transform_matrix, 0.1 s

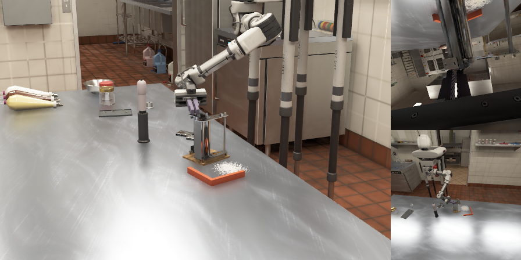R 662 471 168, 20 95 -23, -98 20 0, 6. Base. Camera 1284 2101 648, -34 -89 -30, -93 36 -1
matrix: -0.046 -0.979 0.200 0.662 -0.228 0.205 0.952 0.471 -0.972 -0.002 -0.233 0.168; gripper: 0.006
base: 0.000 0.000 0.000

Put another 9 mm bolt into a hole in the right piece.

matrix: -0.047 -0.979 0.199 0.663 -0.232 0.204 0.951 0.470 -0.972 -0.001 -0.237 0.167; gripper: 0.000
